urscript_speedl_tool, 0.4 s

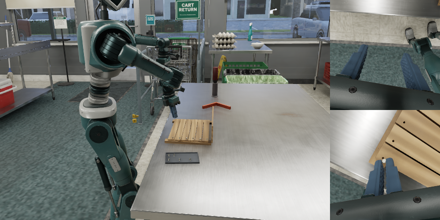R 43 585 1652, 23 97 3, 56 -10 -82, 6. L -14 401 1858, 0 100 0, -31 -1 -95, 56. Base. Camera 631, -1 32 95, 100 2 0

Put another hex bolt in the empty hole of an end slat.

speedl(in_tool([-0.005, 0.001, 0.014, 0.00, 0.00, 0.00]), a=5) # right
rq_move(255) # right
speedl(in_tool([0.000, 0.000, 0.000, 0.00, 0.00, 0.00]), a=5) # left
rq_move(125) # left
set_base([0.000, 0.000, 0.000])
